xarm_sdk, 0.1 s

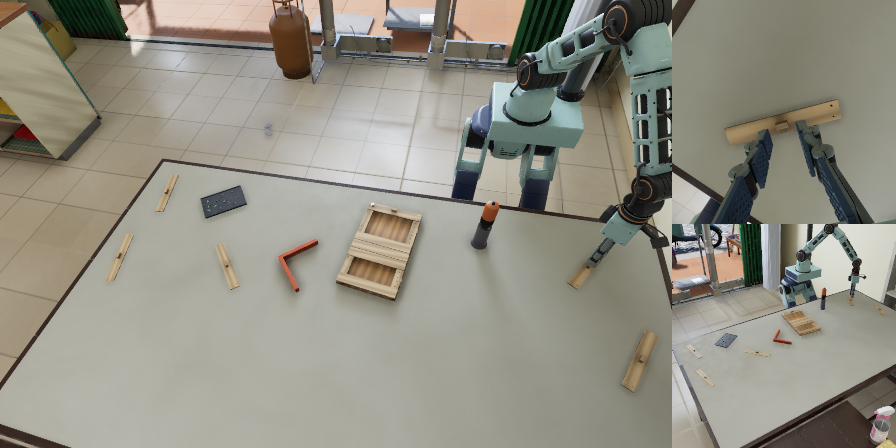R 482 203 66, 0 0 -100, 83 -56 0, 34. Base. Camera 1197 -277 1025, -57 -21 -80, -25 97 -8
arm.set_servo_cartesian([481.8, 202.5, 65.8, -179.9, -0.1, 56.2])
arm.set_gripper_position(210)
base.move(0.0, 0.0, 0.0)

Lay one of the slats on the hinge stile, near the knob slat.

arm.set_servo_cartesian([480.8, 202.5, 58.8, -179.9, -0.1, 56.2])
base.move(0.0, 0.2, 0.0)
